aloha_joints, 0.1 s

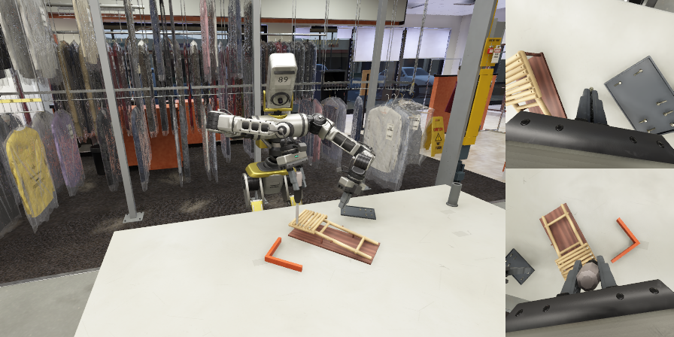R joints 110 28 -105 85 96 -67 31, 567 -91 226, 35 17 -92, 42 -91 -1, 27. L joints 50 40 -50 95 -102 89 -129, 463 159 60, -1 -35 -94, -14 93 -35, 2. Torso joints 348. Base. Camera 1436 -471 630, -92 22 -34, 24 97 -2
[0.881, 0.707, -0.874, 1.655, -1.785, 1.562, -2.260, 0.02, 1.916, 0.496, -1.833, 1.479, 1.678, -1.161, 0.546, 0.25, 0.348, 0.000, 0.000, 0.000]

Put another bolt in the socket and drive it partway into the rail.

[0.886, 0.619, -0.831, 1.550, -1.737, 1.516, -2.060, 0.03, 1.909, 0.495, -1.837, 1.477, 1.675, -1.155, 0.545, 0.00, 0.348, 0.000, 0.000, 0.000]
